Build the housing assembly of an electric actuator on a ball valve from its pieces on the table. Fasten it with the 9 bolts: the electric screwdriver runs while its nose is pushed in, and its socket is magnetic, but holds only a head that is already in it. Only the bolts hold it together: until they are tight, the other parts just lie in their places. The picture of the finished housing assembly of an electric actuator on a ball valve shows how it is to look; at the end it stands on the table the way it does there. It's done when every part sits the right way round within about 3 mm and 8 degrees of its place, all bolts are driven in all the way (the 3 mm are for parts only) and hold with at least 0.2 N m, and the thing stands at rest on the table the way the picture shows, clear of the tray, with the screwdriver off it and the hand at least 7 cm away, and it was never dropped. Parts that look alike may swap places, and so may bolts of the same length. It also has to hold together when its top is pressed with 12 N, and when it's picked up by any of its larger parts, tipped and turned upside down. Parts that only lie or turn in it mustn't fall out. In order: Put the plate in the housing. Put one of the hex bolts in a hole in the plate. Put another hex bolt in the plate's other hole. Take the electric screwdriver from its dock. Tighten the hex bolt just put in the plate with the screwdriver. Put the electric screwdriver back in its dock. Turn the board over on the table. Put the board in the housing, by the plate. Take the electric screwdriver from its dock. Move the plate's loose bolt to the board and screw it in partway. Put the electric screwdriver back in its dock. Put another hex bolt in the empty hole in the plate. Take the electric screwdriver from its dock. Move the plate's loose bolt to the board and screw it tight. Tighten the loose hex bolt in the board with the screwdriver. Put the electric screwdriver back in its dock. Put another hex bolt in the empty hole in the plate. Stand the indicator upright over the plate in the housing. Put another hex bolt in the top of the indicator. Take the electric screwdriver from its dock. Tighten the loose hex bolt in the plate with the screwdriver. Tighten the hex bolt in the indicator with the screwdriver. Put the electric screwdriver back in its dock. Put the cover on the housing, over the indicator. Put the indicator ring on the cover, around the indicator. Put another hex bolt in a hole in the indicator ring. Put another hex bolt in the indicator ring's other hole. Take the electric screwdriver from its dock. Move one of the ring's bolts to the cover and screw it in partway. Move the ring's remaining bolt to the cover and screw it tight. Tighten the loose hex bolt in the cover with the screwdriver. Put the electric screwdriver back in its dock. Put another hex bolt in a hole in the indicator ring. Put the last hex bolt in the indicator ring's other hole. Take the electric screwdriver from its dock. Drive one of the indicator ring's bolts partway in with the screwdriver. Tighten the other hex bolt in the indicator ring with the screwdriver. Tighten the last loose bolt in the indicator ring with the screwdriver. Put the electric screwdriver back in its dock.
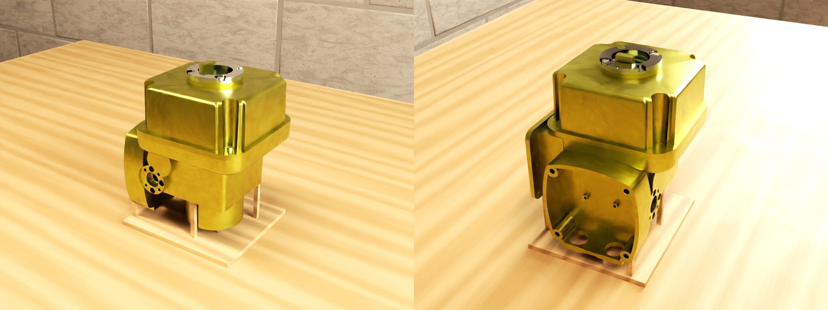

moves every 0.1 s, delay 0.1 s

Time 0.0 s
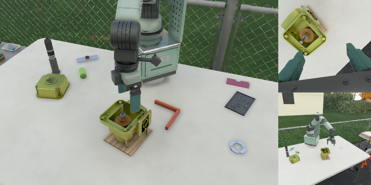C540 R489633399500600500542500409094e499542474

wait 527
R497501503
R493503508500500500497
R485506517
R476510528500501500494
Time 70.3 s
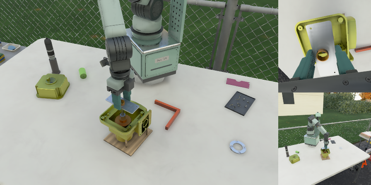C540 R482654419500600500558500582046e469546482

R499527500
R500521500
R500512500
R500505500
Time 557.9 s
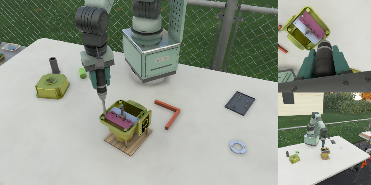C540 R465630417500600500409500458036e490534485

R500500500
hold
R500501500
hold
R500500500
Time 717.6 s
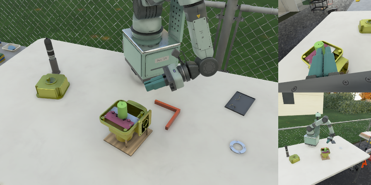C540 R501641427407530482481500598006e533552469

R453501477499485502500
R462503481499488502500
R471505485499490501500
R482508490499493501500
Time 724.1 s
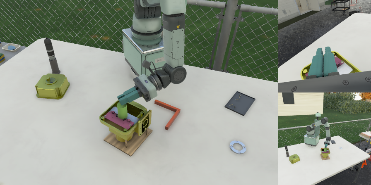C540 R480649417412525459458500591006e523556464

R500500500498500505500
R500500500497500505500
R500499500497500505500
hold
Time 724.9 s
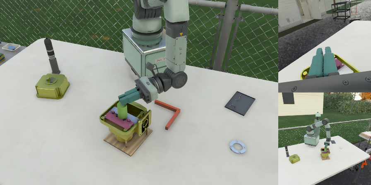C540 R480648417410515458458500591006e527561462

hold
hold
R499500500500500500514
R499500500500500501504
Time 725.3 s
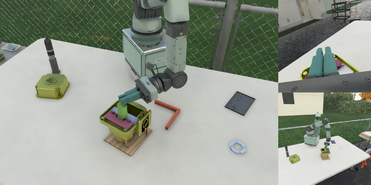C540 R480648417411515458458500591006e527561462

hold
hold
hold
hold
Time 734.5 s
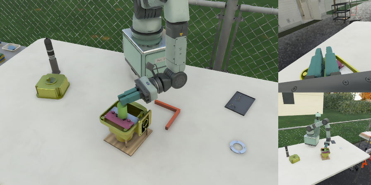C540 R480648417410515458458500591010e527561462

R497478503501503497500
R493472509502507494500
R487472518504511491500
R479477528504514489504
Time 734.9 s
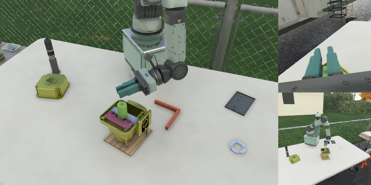C540 R478638420409521465464501593015e524552467

R470490537504514487500
R464499543503515487503
R464503544503515487500
R465503543502515487503
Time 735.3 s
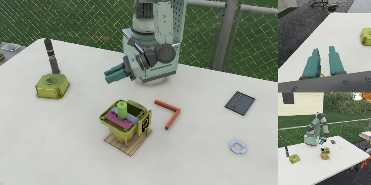C540 R465635436409539485484500599022e514539477

R464503543501515487500
R463503543500515487503
R464503543500515487500
R464502544499515486503
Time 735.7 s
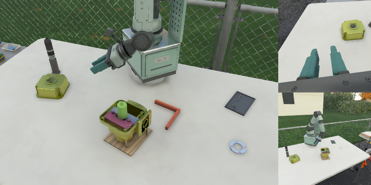C540 R450636454417555504505501600028e503531487

R465502543498515486500
R465502543498515487503
R465502541497514487500
R464502541496514487503
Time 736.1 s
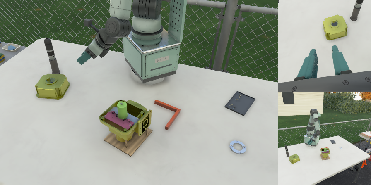C540 R436637472432570519526500596034e494526498

R465501541496515488500
R466501542495515488503
R467501542494515488500
R467501542494514489503
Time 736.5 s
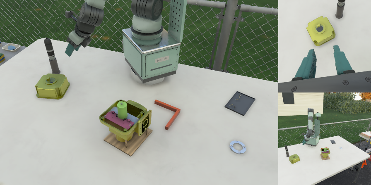C540 R421638490450583526546500589040e485523508

R467501541493514489500
R467500540492515489503
R467500539492515490500
R466500539492514490503
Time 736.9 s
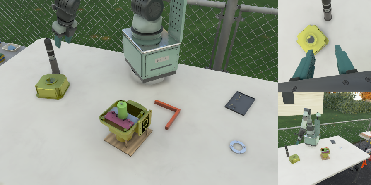C540 R408638507470592525564500577046e476523517

R465500539491514490500
R466501537490514491504
R466501537490514492500
R466501536490514493500
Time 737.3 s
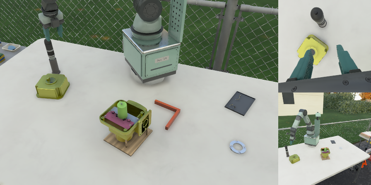C540 R394638523487598517579500562053e463527527

R468501533490513493500
R474505527491512495503
R481511520492510496500
R488514511494507497500e484514508
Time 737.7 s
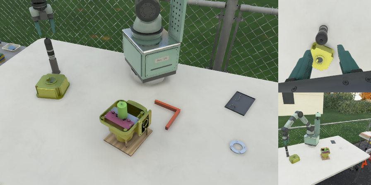C540 R381640536498600504589500546056e451534538

R494514506
R498510502
R500505501
hold
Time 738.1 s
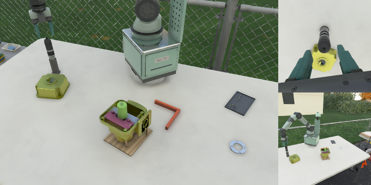C540 R379644538500600500591500542056e446539540

hold
R500500500
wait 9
R500501500
R500504500
R500508499
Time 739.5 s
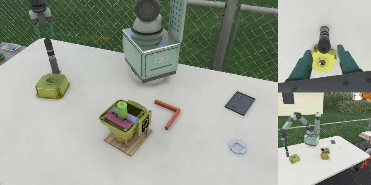C540 R379645538500600500591500542056e446539540

R500511499
R500514499
R499517500
R499521500
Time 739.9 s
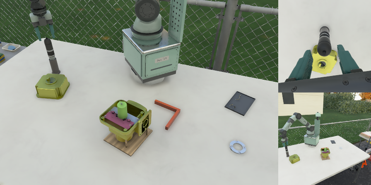C540 R379649538500600500591500542056e444541540

R499525500
R500526499
R500527499
R500522499
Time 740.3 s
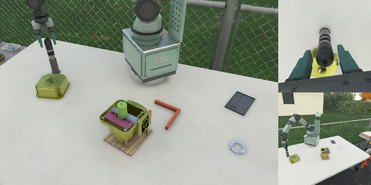C540 R379659538500600500591500542056e439545540

R500513500
R500506500
R499503500
R500502500
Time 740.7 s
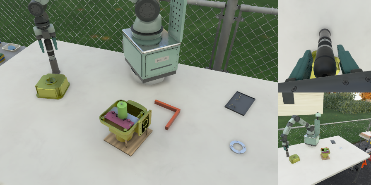C540 R379665537500600500591500542056e437549540

hold
hold
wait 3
R500500500500501500460
R500500500500501500460
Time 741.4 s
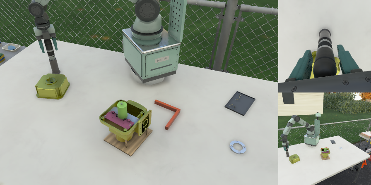C540 R379666537500600500591500542056e436549540

R500500500500500500460
R500500500500500500460
R499500500500500500464
hold
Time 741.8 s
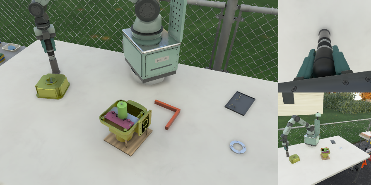C540 R379666538501600500591499541036e436549540

hold
hold
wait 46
R499496500
R499489500
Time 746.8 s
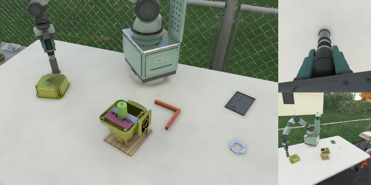C540 R379666538501600500591499541036e436549540

R499477500
R499463499
R499455500
R500451501
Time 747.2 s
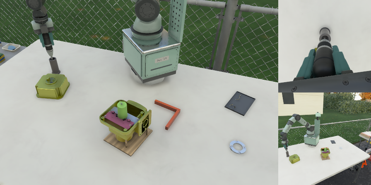C540 R379655537500600500591500541036e440545540

R502451499500501500500
R504449495500503500500
R507448491500505500500
R511449489500506500500
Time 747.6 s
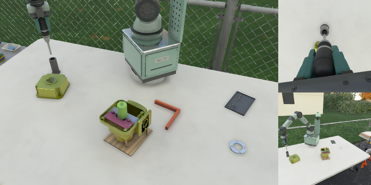C540 R380634536500600500592500539036e449536540

R513449487500507500500
R513452485500508500500
R517458482500508500500
R521466477500508500500
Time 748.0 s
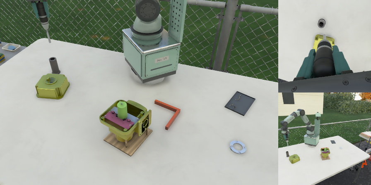C540 R385614531500600500596500529036e460528538

R527475471500508500500
R531483467500508499500
R535490464499508499500
R537496462499508500500
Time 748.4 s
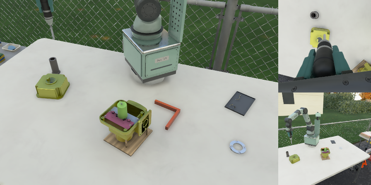C540 R397605518500600500599500517036e472522534

R539499460500508500500
R538501459500508500500
R538501459500508500500
R537500459500507500500
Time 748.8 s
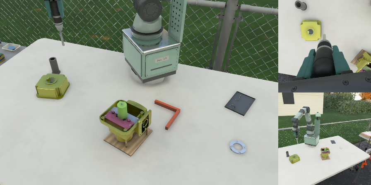C540 R412605501500600500600500506036e483519531

R538499458500508499500
R537499459500508499500
R538499459500508500500
R539499458500508500500
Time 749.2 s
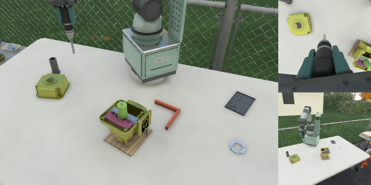C540 R428605484500600500600500494036e489517529

R538499460499507500500
R538499460499507500500
R536498462500508500500
R536498461500508499500
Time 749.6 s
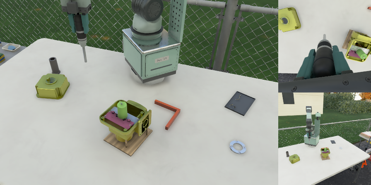C540 R444605467500600500599500483036e493517526

R538498459500508499500
R538498459500508500500
R538498460500508500500
R540499460499508500500
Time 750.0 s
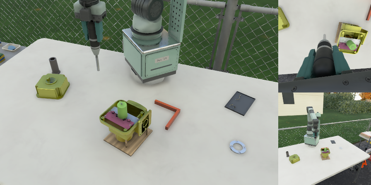C540 R460605450500600500596500472036e492518520

R540500460499508500500
R540500460500508500500
R539500460500508499500
R537500461499508499500
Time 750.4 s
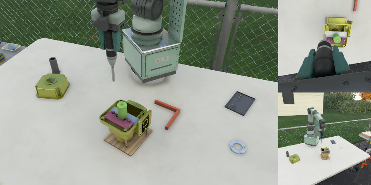C540 R476605433500600500592501461036e491521511

R534506463499508500500
R529515468500508500500
R522526475500507500500
R517534480500507500500
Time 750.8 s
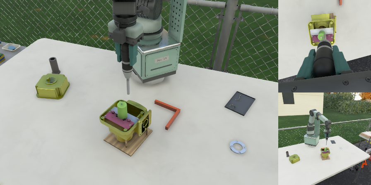C540 R489609418500600500587500450036e491526498

R512536486500506500500
R508532490500505500500
R505524494499504500500
R504516496
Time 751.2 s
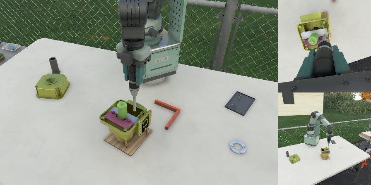C540 R494624413500600500582500443036e491532488

R502507498500501500500
R501502500
hold
hold
hold
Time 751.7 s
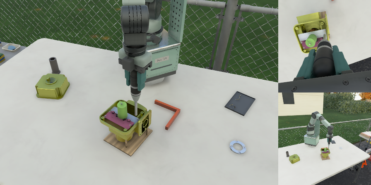C540 R495627412500600500581500442036e491533486

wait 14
R500500500
R500502501
R501505501
R503508502
R503511503
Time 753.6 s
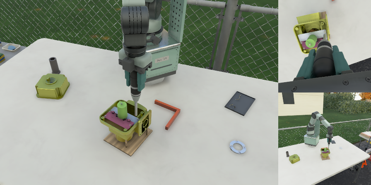C540 R495628412500600500581500442036e491534486

R503510502
R501507501
R501503501
R500501501
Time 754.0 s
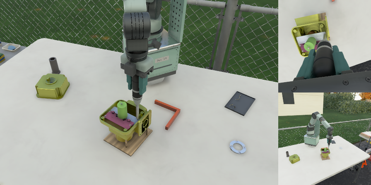C540 R496633413500600500582500442036e492534485

hold
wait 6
R500500500
hold
R500501500
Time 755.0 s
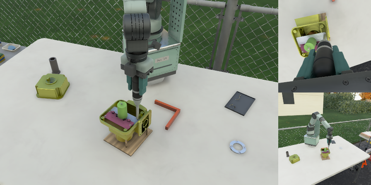C540 R496633413500600500582500442036e492534484

hold
R500500500
R500500500
R500500500500499500500
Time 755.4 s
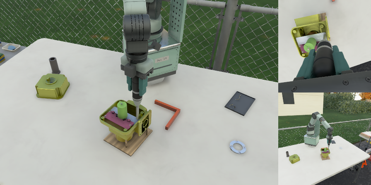C540 R496634413500600500582500442036e492535484

R500500501500494500500
R500500501499488500500
R499500501499485500500
R499500500500484500500
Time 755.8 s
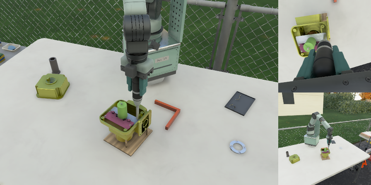C540 R496634414500600500586500449036e491535484

R499500500500484500500
R499500499500484500500
R500500499500484500500
R500500499500484500500
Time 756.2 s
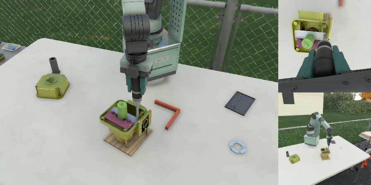C540 R496634414501600500596499471036e489535484

R501500500499484501500
R501500500499484501500
R501500500500484500500
R500500500500485500500
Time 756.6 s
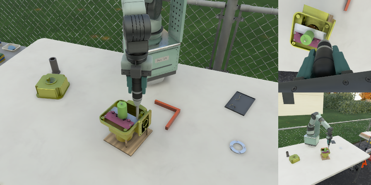C540 R496634414500600500600500493036e487536484

R500500501500485500500
R500500502500484500500
R499499501500484500500
R499499501500484500500
